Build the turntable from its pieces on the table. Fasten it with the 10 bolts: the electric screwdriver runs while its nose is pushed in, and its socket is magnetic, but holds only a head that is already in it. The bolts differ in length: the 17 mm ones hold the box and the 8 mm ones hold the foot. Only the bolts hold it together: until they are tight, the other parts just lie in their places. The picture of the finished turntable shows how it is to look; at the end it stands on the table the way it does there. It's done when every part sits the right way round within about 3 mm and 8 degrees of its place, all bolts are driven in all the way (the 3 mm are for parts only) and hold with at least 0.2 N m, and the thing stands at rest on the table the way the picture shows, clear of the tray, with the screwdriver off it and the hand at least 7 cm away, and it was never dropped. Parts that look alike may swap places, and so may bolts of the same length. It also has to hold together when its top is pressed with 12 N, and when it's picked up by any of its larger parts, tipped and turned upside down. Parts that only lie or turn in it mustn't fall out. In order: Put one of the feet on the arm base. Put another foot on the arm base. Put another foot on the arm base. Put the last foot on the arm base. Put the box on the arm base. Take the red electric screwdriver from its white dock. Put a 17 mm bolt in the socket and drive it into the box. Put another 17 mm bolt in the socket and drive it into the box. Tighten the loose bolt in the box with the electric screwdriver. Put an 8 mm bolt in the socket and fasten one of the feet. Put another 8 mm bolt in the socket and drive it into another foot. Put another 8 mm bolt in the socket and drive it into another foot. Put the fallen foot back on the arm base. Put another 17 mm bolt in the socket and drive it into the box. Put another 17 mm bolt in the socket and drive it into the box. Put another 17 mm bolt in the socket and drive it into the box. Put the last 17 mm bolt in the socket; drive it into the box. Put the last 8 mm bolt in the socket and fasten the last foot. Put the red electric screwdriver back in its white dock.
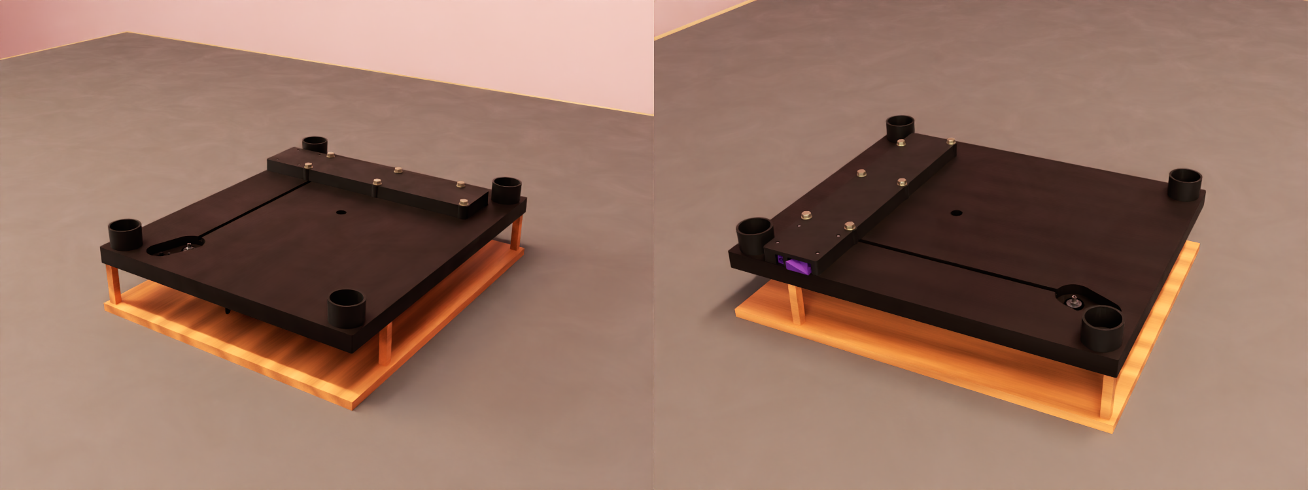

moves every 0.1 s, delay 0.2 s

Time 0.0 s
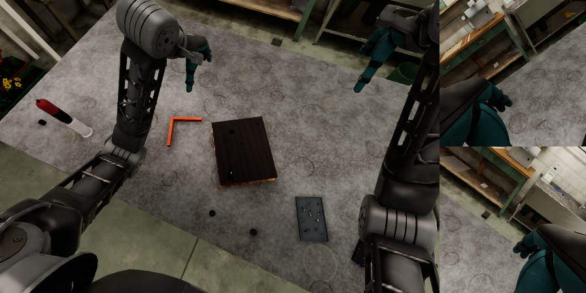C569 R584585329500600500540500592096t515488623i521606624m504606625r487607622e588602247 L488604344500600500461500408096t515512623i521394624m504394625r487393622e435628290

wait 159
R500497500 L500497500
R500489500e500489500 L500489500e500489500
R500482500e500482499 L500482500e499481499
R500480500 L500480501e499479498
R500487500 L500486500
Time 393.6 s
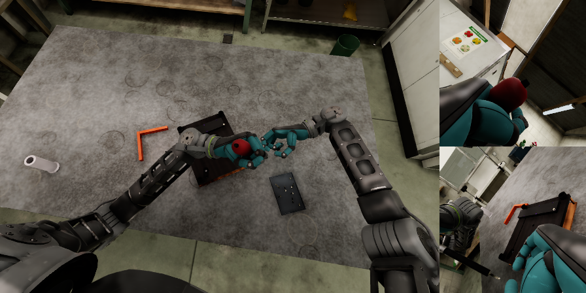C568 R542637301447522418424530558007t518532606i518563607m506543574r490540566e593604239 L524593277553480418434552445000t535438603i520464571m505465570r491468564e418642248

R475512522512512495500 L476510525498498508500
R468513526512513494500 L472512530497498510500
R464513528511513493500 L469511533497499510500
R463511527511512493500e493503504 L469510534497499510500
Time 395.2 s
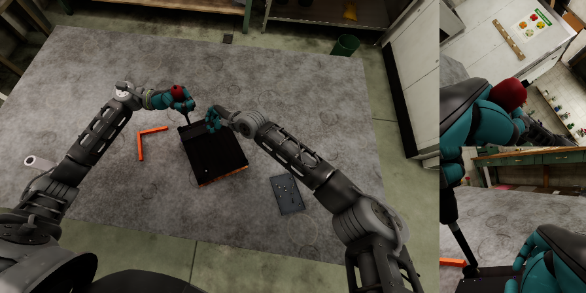C568 R487655336440579487487506599007t518532606i518563607m506543574r490540566e579603250 L480611324566495425425504434000t535438603i520464571m505465570r491468564e387624265

R499502497503507494500 L500507499
hold
hold
hold
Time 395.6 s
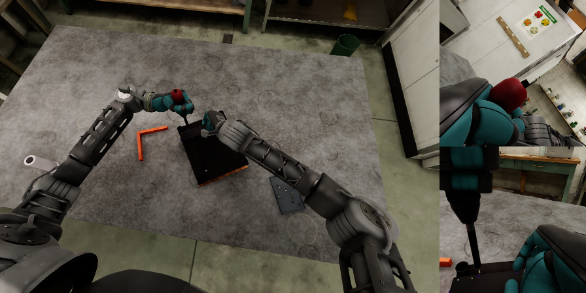C568 R484658334450587501502500600007t518532606i518563607m506543574r490540566e576606249 L479617325566496425425503434000t535438603i520464571m505465570r491468564e388625266

hold
hold
R500500500
hold
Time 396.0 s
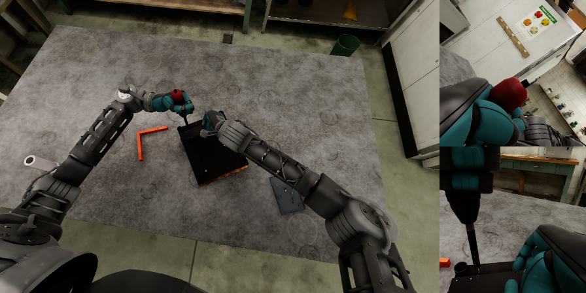C568 R484658334450587501502500600007t518532606i518563607m506543574r490540566e576606249 L479617325566496425425503434000t535438603i520464571m505465570r491468564e388625266

hold
hold
hold
hold
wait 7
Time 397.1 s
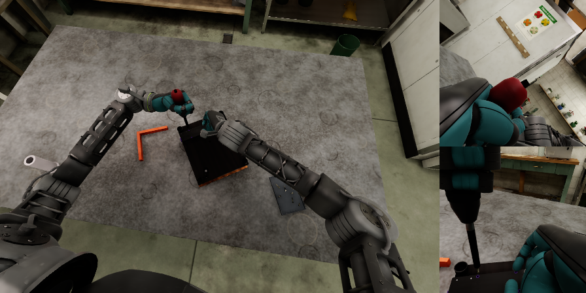C568 R484658334450587501502500600007t518532606i518563607m506543574r490540566e576606249 L479617325566496425425503434000t535438603i520464571m505465570r491468564e388625266

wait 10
Li502490485
hold
hold
hold
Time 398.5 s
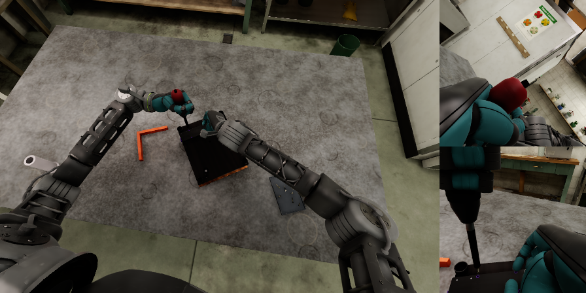C568 R484658334450587501502500600007t518532606i518563607m506543574r490540566e576606249 L479617325566496425425503434000t535438603i520464571m505465570r491468564e388625266

hold
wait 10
L500500500
L499501499
L499501498
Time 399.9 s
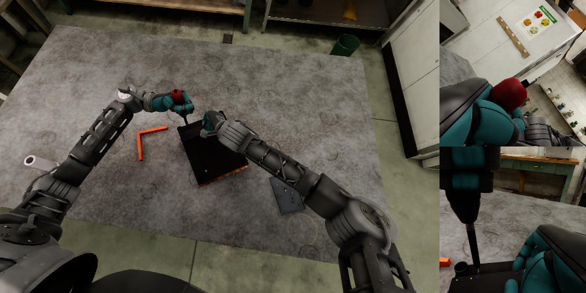C568 R484658334450587501502500600007t518532606i518563607m506543574r490540566e576606249 L479617325566496425425503434000t535438603i520464571m505465570r491468564e388625266

hold
L500500500
L500502501
L500503501
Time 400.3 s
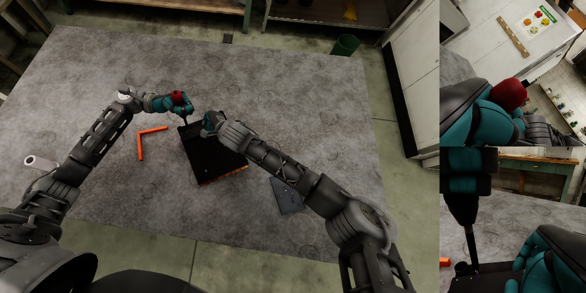C568 R484658334450587501502500600007t518532606i518563607m506543574r490540566e576606249 L479618324566496425425503434000t535438603i520464571m505465570r491468564e388625265

L501502500
L501501500
L500501501
hold
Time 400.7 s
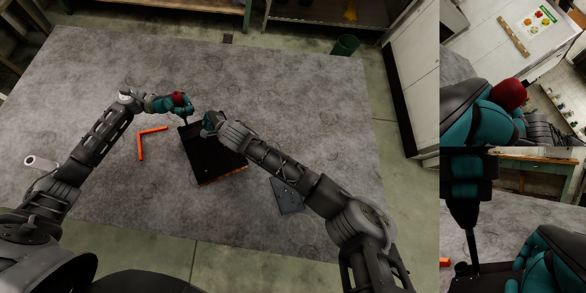C568 R484658334450587501502500600007t518532606i518563607m506543574r490540566e576606249 L479619324566496425425503434000t535438603i520464571m505465570r491468564e388625265

L500500500
L501501500
hold
L500499500
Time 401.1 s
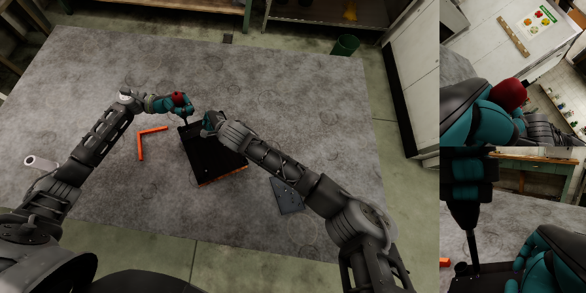C568 R484658334450587501502500600007t518532606i518563607m506543574r490540566e576606249 L479619324566496425425503434000t535438603i520464571m505465570r491468564e388625265

Li502490486
hold
hold
hold
